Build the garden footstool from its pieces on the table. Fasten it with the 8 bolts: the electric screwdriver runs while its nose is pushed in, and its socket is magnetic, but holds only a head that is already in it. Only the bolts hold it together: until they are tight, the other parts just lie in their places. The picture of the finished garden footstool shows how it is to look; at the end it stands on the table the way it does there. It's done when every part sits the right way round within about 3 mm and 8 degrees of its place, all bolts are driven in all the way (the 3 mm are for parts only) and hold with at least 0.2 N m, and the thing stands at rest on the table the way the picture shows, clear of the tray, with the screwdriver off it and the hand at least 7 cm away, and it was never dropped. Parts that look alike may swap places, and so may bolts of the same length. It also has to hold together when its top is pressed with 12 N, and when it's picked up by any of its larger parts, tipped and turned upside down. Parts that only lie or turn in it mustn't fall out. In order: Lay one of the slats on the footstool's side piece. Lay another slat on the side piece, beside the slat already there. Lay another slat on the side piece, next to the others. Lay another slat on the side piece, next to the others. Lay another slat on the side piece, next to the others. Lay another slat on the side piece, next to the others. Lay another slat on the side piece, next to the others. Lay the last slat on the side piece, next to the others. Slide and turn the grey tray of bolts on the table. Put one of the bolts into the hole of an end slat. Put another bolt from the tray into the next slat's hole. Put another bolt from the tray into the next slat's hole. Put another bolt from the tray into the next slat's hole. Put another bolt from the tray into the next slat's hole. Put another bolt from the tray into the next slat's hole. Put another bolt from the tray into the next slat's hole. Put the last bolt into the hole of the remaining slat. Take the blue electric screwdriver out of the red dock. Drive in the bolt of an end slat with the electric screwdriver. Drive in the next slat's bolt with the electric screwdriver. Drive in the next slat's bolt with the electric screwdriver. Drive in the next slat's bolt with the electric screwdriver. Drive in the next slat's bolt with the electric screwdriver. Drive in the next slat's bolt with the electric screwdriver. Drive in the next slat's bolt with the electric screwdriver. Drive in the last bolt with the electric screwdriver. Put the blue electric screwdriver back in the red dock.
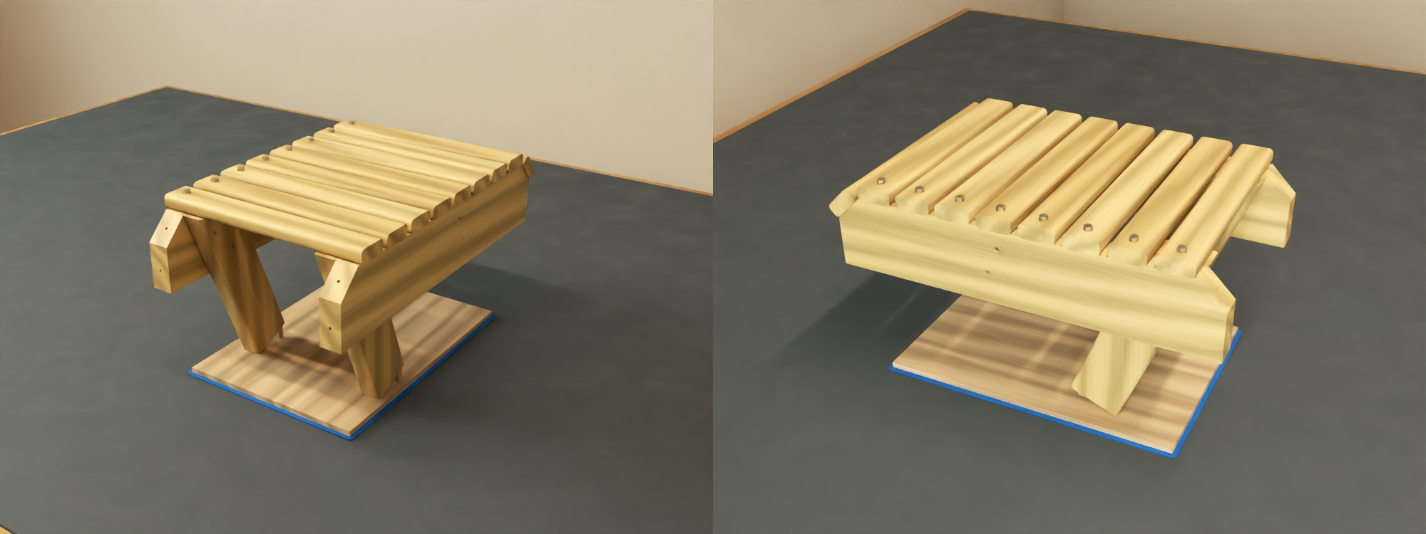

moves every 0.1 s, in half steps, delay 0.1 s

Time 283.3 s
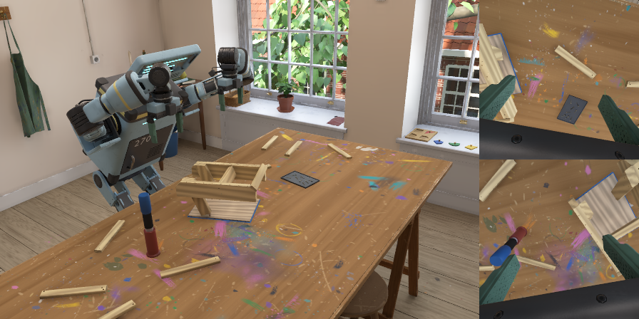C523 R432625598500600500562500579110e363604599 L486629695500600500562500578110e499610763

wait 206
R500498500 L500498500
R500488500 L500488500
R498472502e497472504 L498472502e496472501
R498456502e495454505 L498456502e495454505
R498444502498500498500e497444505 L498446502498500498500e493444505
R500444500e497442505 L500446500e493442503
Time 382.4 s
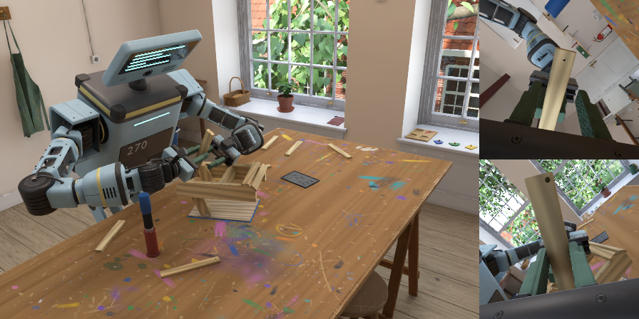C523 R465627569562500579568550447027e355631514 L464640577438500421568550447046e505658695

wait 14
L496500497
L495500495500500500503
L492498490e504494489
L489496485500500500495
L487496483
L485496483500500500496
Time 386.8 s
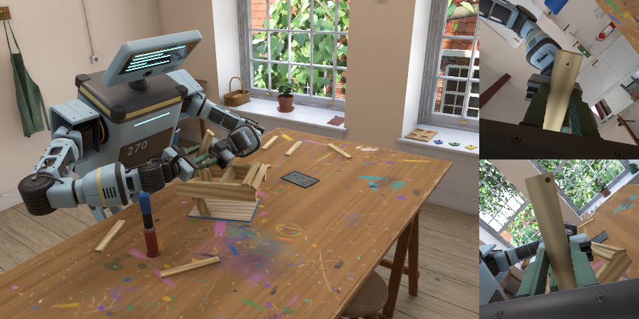C523 R465627569562500579568550447044e355630514 L459639571438499421568550446027e505658688

hold
hold
R499500496 L503500505500500498500
R496500491 L506500509
R487500483 L513500517505500495500
R480502476 L517502526510502492500e521464527
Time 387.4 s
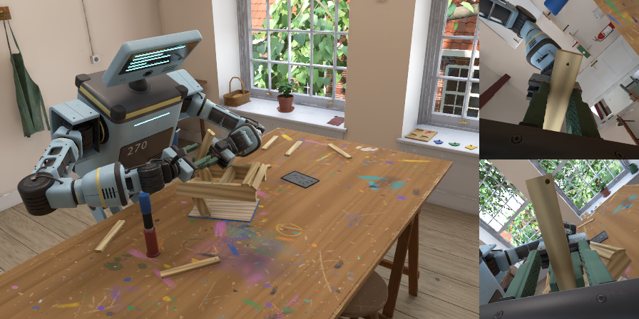C523 R465627567562500579568550447050e354631514 L459639572438500421569549447027e506656690

R477504471495500503500 L523504535517502487500
R478508469490500508500 L529508540522502482500
R480512469483500513500 L532510545525502478500
R484518468478500516500 L531512547527502477500
R488522469476500520500e493460496 L534510552527500477500
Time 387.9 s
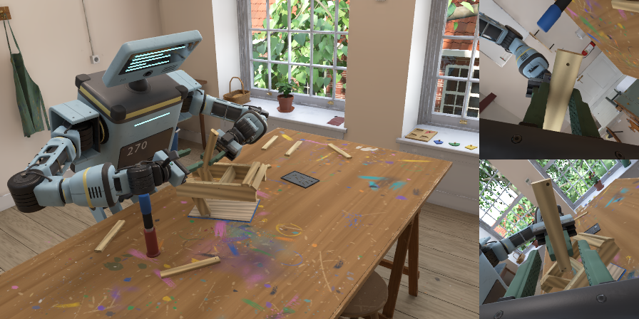C523 R459630559561512578564549442050e348625514 L467641583439525424576547455027e513640700

R492530470475500522500 L534510556527500477500
R495534473473500521500 L534510556529502477500
R499540475471500523500 L536512556529502475500e505448527
R503548476471500523500 L536516554529502475500
R507552477473500523500 L536516554527502477500
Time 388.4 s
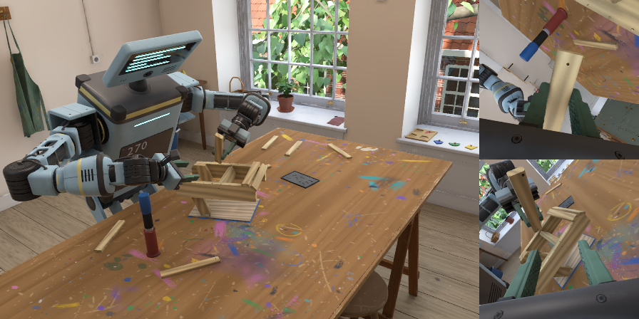C523 R457639551556543571555545430050e350617513 L477644598448557436585539466027e515626709

R509554477473500521500 L534516554527502477500
R511556478471500521500 L532516553529502477500
R513560478471500523500e538476502 L532518551529502477500e500466510
R515562478473502523500 L533520549527502477500
R514562480473500521500 L529522549527500475500
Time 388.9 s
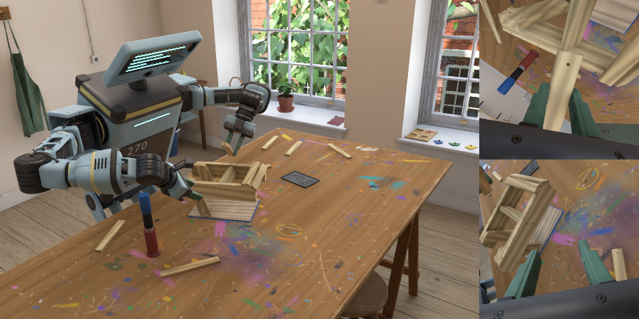C523 R461657544542573554545535418050e360612513 L487649614464583457593527474027e515618713

R514564482471500521500 L527526548529500475500
R514562482471500521500 L524528542529502477500
R514562482471500523500 L521530537529502477500
R511560484473502523500e558484514 L518532532527502477500
R511560486473502521500 L517534528527502477500
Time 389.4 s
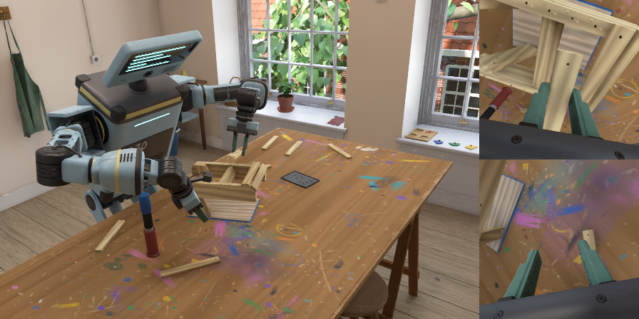C523 R464674540525591532539521410050e375609516 L493657625485597482597511479027e515615711

R511558488471500521500 L513536519525502478500e504490470
R508554489473500521500 L510536512520500482500
R504554491473500521500 L506536509515500487500
R500554492474500519500 L503536507509500494500
R501542494479500514500 L502524502505500497500
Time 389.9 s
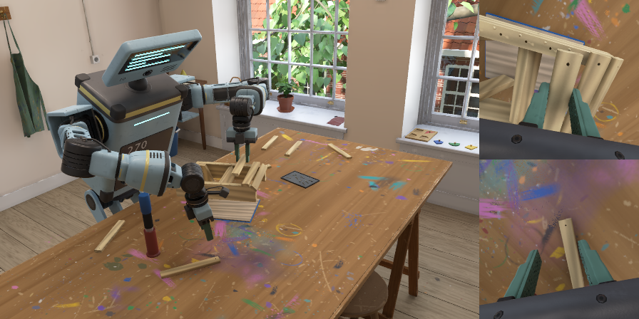C523 R466688537507599510536507407050e391608522 L496666629499600499598501479027e516615704

R501536496485500511500 L500516500
R501526496493500507500
R500518498495500503500 L500502500
R500508500
hold
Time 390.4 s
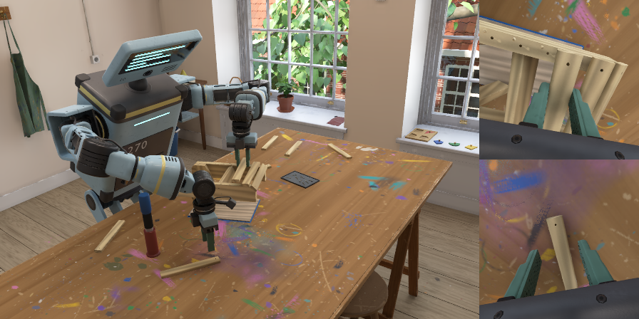C523 R466696536500600500536500407050e396610525 L496669629500600500598500479027e516616704

hold
hold
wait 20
L500504500
L500508500500500498500
L500510498
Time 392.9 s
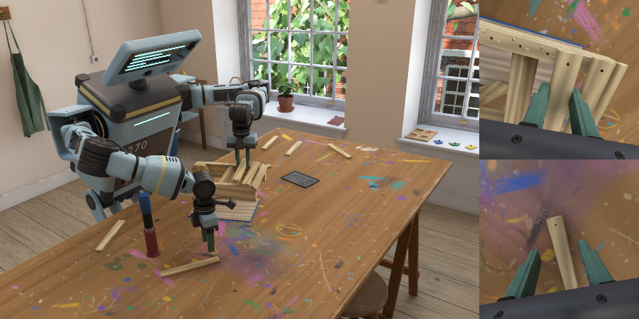C523 R466696536500600500536500407050e396610525 L496670629500600500598500479027e516617704

L500510498
L500508498
L500506498
L500504500
L500504500500502500514
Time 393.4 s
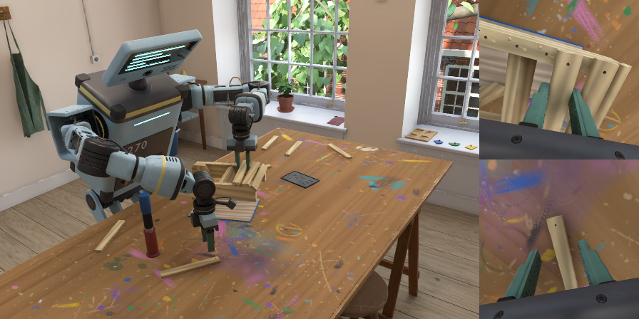C523 R466696536500600500536500407050e396610525 L496672628501600500598499479027e516618703

L498502500500500500504
L498500500500500500500
hold
L502500500500500498500
L500498500497500493500
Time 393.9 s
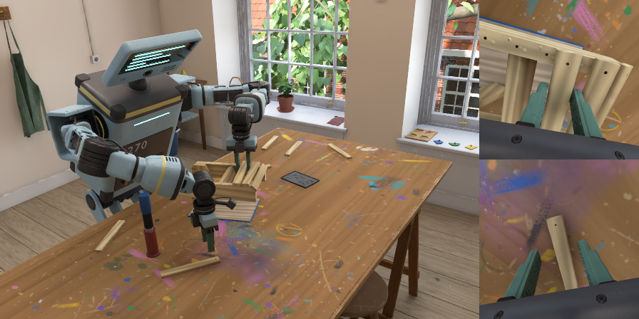C523 R466696536500600500536500407050e396610525 L496673629501600500598499479031e516618703

L500496500496502487500
L500494502494504478500
L500492502493504472504
L502492500495504474500
L502494498496504481500
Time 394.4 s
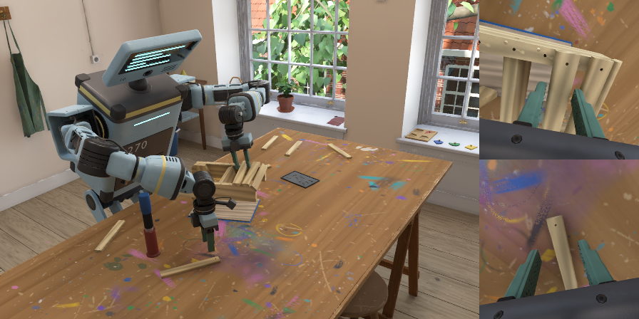C523 R466696536500600500536500407050e396610525 L496671629521598495595479476035e516616702

L504498499
L506500499
L509500498
L509500498
L506500499500500498500
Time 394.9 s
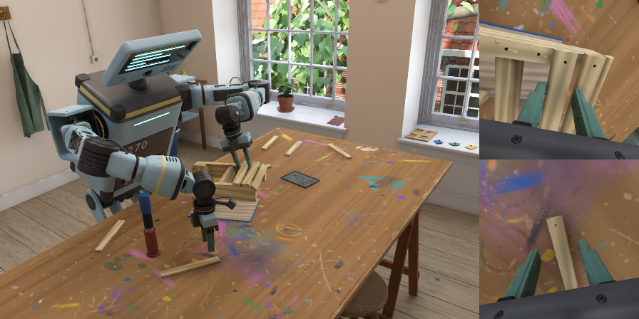C523 R466696536500600500536500407050e396610525 L498671628524597494594475475035e516616702

hold
L502500498500500500500
hold
L502500498
hold
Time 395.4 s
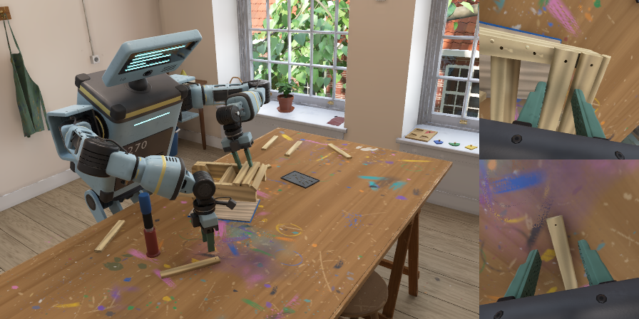C523 R466696536500600500536500407050e396610525 L498671628525597494593474475035e516616702

hold
hold
L498500500
L496500501
L495496503e500490500
L495492503
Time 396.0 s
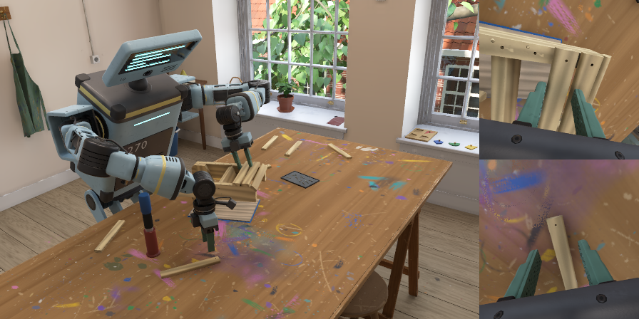C523 R466696536500600500536500407050e396610525 L498670628525597494593474475035e516615702

hold
hold
hold
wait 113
R500502500
R498508500
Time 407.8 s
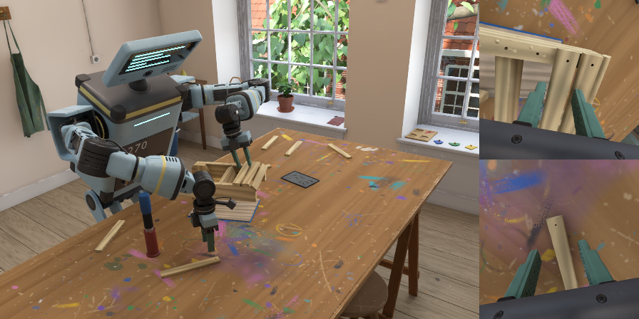C523 R466696536500600500536500407050e396610525 L497670628525597494593474475035e516615702

R495514497500500500503
R487524495
R483532494500500500493
R483540494
R485542495500500500491
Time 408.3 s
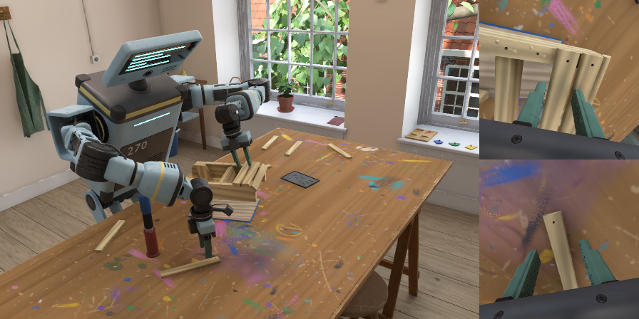C523 R462705535500600500536500407044e395614523 L497670628525597494593474475035e516615702

R488540498
R492536498
R496528499
R500522500
R500514500
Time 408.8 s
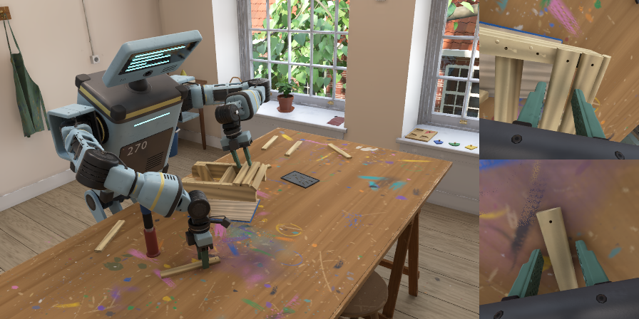C523 R461712534500600500536500407044e395619523 L497670628525597494593474475035e516615702

R500508502500500500503
hold
R500500500500500500495
R500500500500500500460
R500500500500500500460
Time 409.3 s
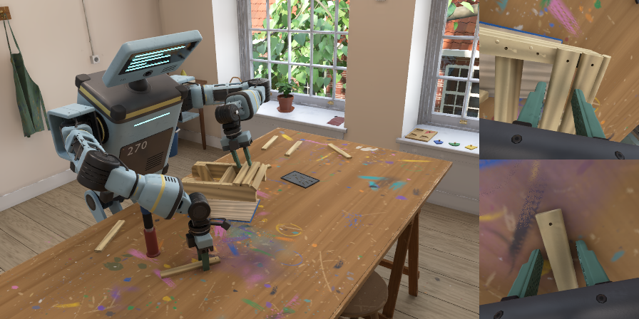C523 R461713534500600500536500407028e395619524 L497670628525597494593474475035e516615702

R500500500500500500470
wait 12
R500494500 L500498500
R500488500 L498494500
R500474500e498480500 L498484500
R500460500 L500478500
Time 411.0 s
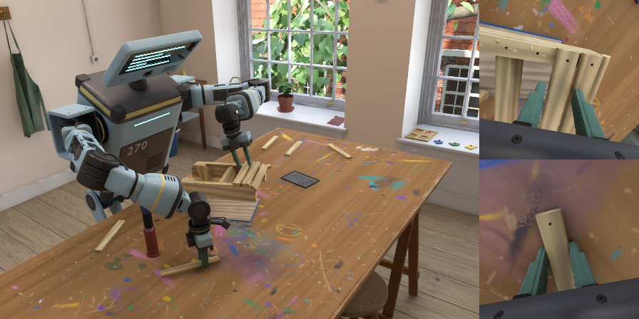C523 R461711534500600500536500407027e395617523 L497668628525597494593474475035e516614702

R502440500 L500474498
R502426502 L500474498
R502408502 L500474498
R499400504e482442498 L500480502
R499392504 L500488502
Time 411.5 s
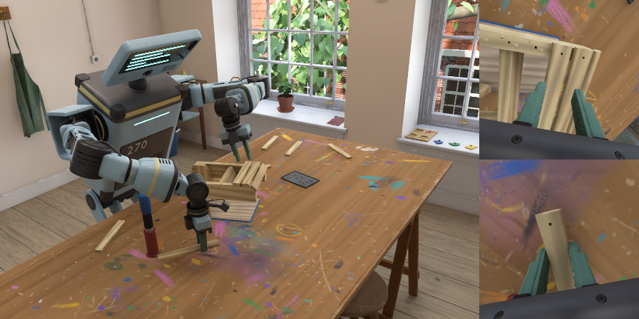C523 R461691535500600500536500407027e390605522 L497662628525597494593474475035e516610702

R498394502 L500496500
R498408502
R500420500
R502440500
R502462498
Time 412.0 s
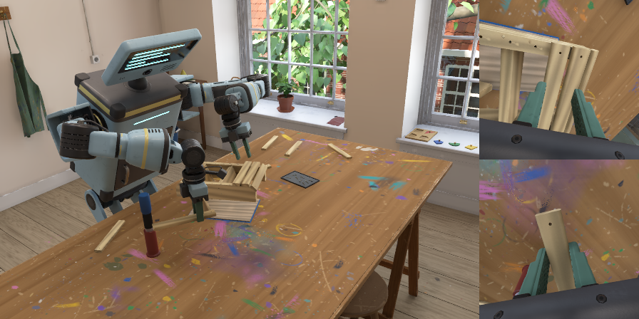C523 R461665535500600500536500407027e386594523 L497661628525597494593474475035e516610702

R502482498
R500494498
hold
hold
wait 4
B500503500
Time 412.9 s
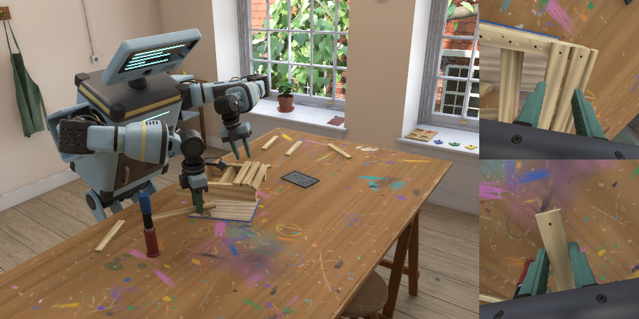C523 R461662535500600500536500407027e386593523 L497661628525597494593474475035e516610702

B499507500
B498510500
B498514500
B498518500
B498521500
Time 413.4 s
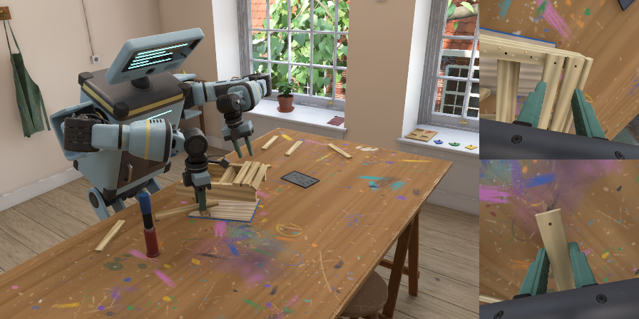C523 R464662540500600500536500407027e390593529 L500661634525597494593474475035e519610707

B497523500
B497526500
B497529500
B496532500
B496534499
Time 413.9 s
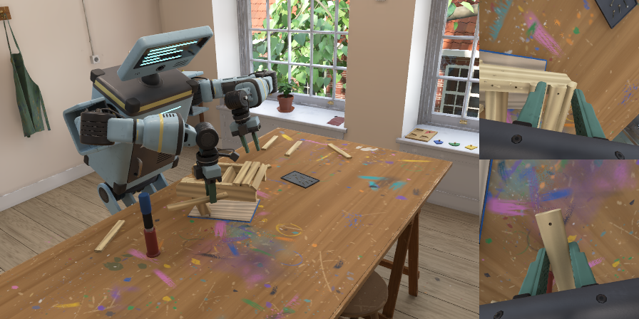C523 R473662553500600500536500407027e398593542 L508661647525597494593474475035e527610720

B496535499
B496536500
B495537500
B495538500
B496537500
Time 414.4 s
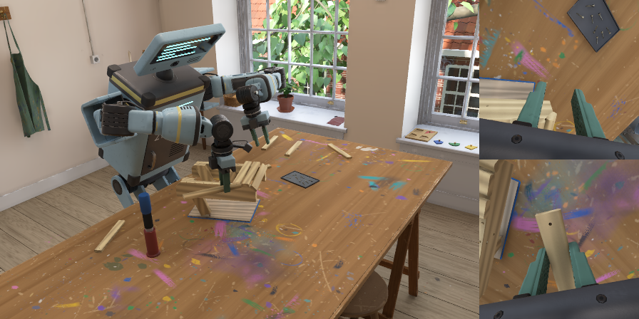C523 R484662573500600500536500407027e408593559 L520661666525597494593474475035e538610738

B496537500
B496537500
B495536500
B495535500
B496533500
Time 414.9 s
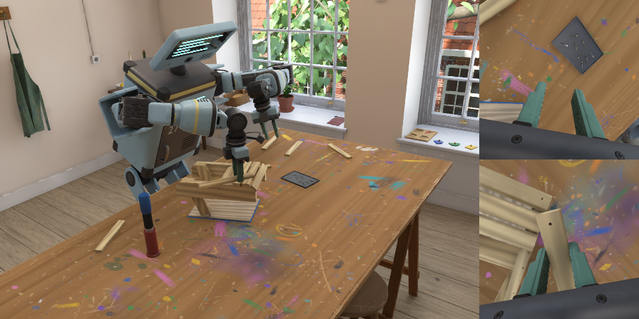C523 R494662589500600500536500407027e419593576 L530661682525597494593474475035e549610755

B497531500
B497528499
B497526499
B497523500
B497519500
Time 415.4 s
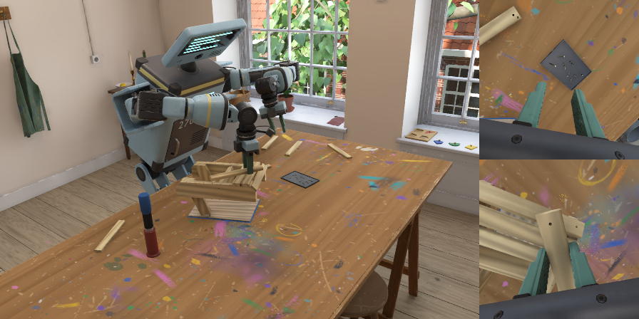C523 R502662603500600500536500407027e427593589 L539661695525597494593474475035e557610768

B498516500
B499513500
B499510500
B499506500
hold
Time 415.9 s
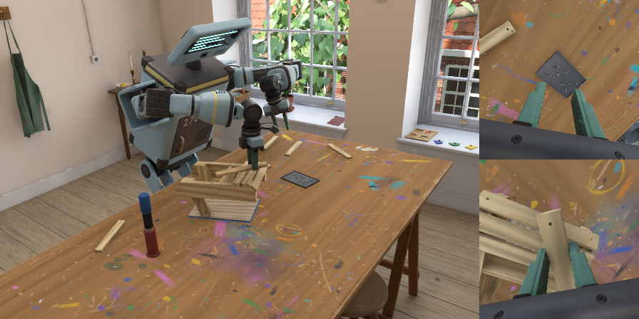C523 R505662607500600500535500407027e430593595 L542661700525597494593474475035e560610774

hold
hold
hold
hold
hold
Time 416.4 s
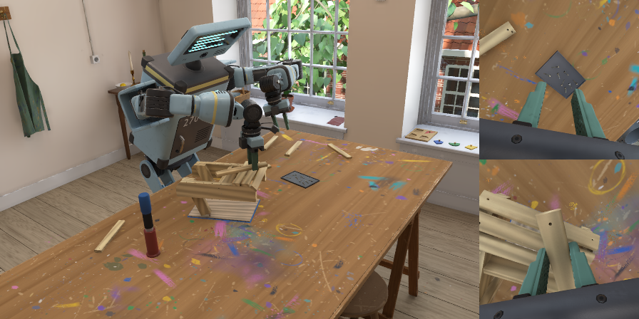C523 R505662607500600500535500407027e430593595 L541661700525597494593474475035e560610774

hold
hold
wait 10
R497500504500496500500 L500502502500496502500
R492498511500490500500 L501504504498490502500
R486496520500482500500 L503504507497482504500
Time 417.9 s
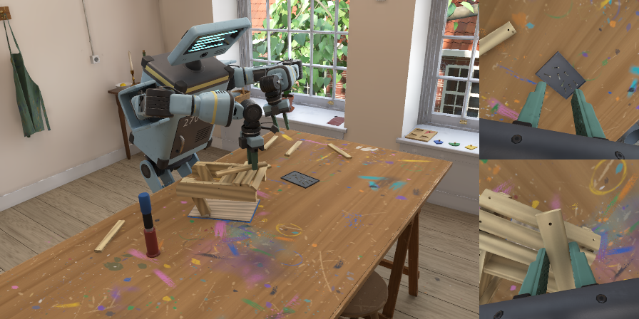C523 R504662609500600500540500409027e430593595 L542661701524597494595475480035e560610774

R482496527500474500500 L504506511497476505500
R477496532500468500500 L508508512497470505500
R472494535500464500500 L510510512494466507504
R472492537500464500500 L511510515494464507500
R472494539500464502500 L513510517494464507500
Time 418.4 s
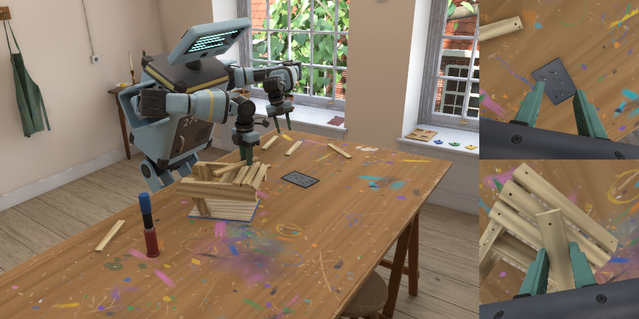C523 R497660618500600500567499426027e425592594 L544663704520598497597481511039e560613778

R472494539500464502500 L515508515497464505500
R472496537502462500500e488492500 L517508516497464505500
R475498534502464500500 L515508515497466505500e496500522
R477500532500464500500e494498499 L517506518497466505500
R482504529500464500500 L522504515495464505500e496498522
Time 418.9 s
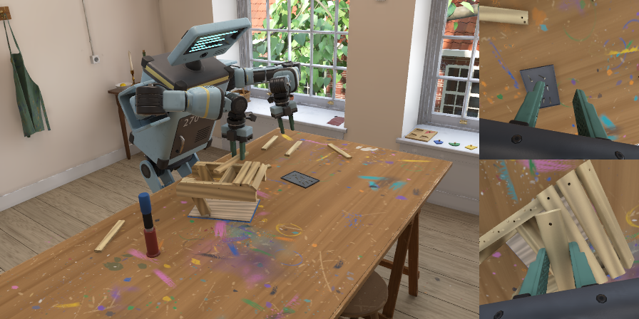C523 R491659627501600500587499451027e423589593 L549665708516599499590486541039e559614784

R481520523502464502500 L521512517497464505500
R491514514500468500500 L524502513495464503500
R492528511500474502500 L521510517497464505500
R494530507500482500500 L524508515497464505500
R497530504500488500500 L525506515497464505504
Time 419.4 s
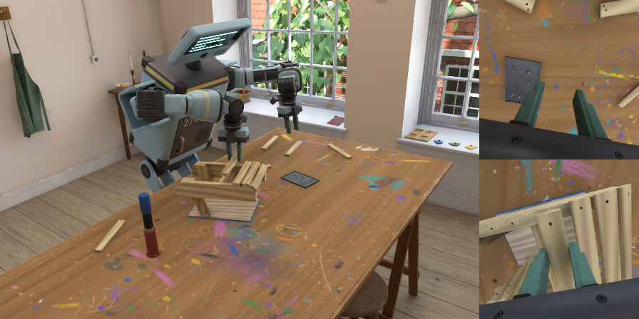C523 R488667631500600500597500478027e423594592 L556668713510599500568493573039e558616789

R500522500 L527506516497464504500
R500514500 L527508516499464504500
R500506500 L527508516499464504500
R500502500 L529508516497464504500
L529508516497464504500e495496515
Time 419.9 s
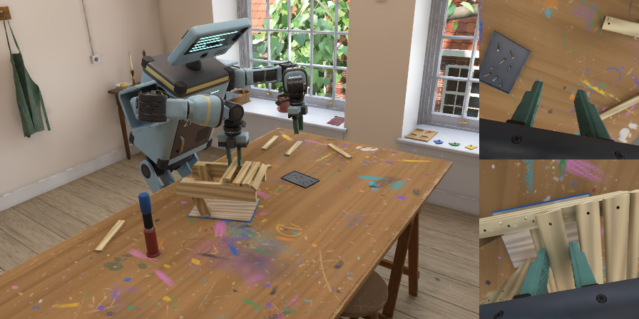C523 R488669631500600500598500479027e424596592 L563669717506600501543497590043e557617793

L531508517498464502500
L534508515498464502500
L532508515499464504500
R500500500 L532508515499464504500
L532508515500464502504
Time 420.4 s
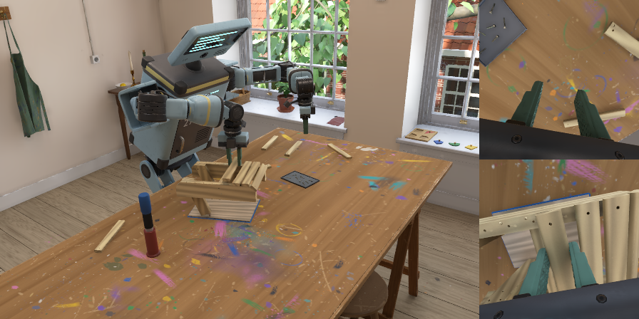C523 R488669631500600500598500479027e424596592 L572672722503600501505499600043e556617796

L534508515500464502500
L536508515500464502500
L536508515498464502500
L536508515498464502500
L536508515500464500500
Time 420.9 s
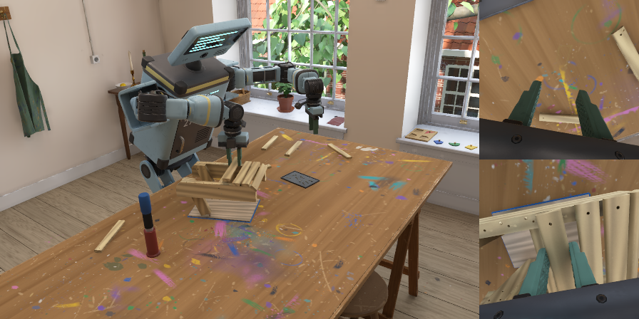C523 R488669631500600500598500479027e424596592 L581674726500600501474500596047e555619798

L534508513500464500500
L536510511500464502500e501496496
L538510512500464502500
L536510511500464500500
L534514513500464500500
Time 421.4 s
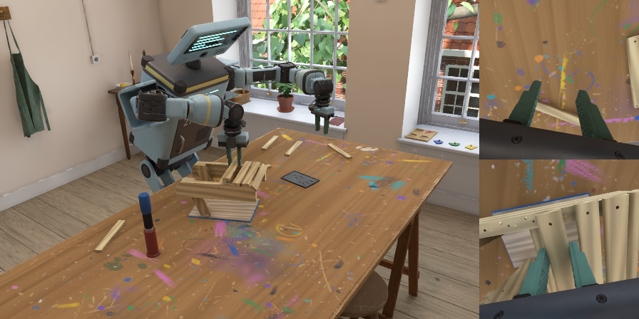C523 R488669631500600500598500479027e424595592 L592677729499600501439499579047e556619797

L535510511500464500500
L533510511500464500504
L533510511500464500500
L535512509500464500500
L535512509500464500500
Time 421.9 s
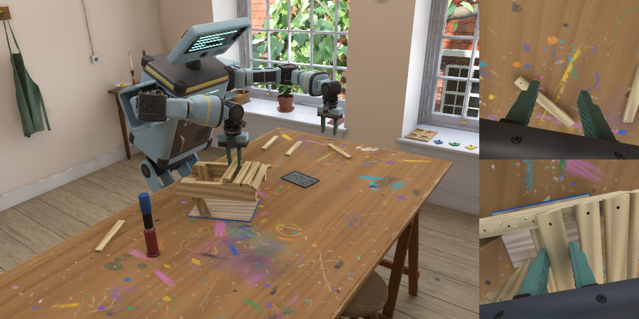C523 R488669631500600500598500479027e424595592 L601680732498600500417498556051e556620794

L533514509500464500500
L533514507500464500500
L535514507500464498503
L535516507500464498500e506500481
L531516506500464500500
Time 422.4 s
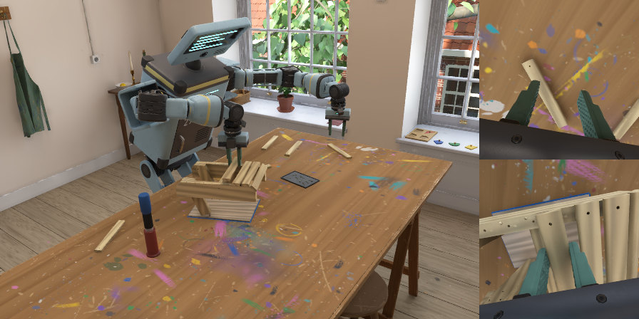C523 R488669631500600500598500479027e424595592 L610684734498600500403498525054e558622789

L531516506502464500496
L529518506502464498500
L528520504500464498500
L528520502500464498500
L526520501500466498500
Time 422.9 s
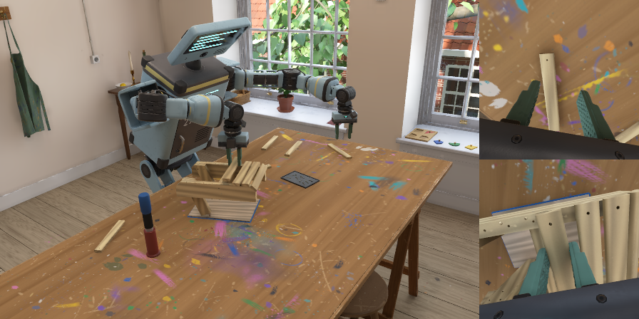C523 R488669631500600500598500479027e424595592 L618689736499600500401499489050e559624782

L522522500500470498500
L518524502500476498500
L512522500500482498500
L508516502500488498500
L506512499
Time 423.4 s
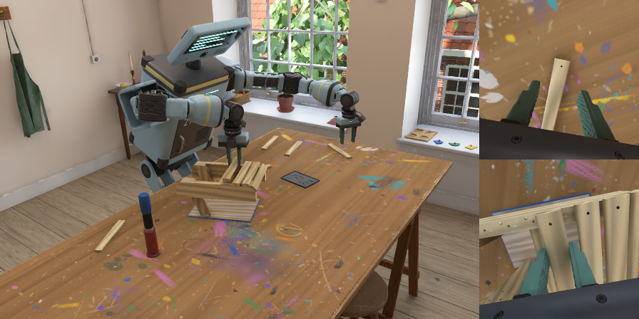C523 R488669631500600500598500479027e424595592 L623695736500600500405500469050e559627777

L502506500
hold
hold
hold
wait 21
R500504500
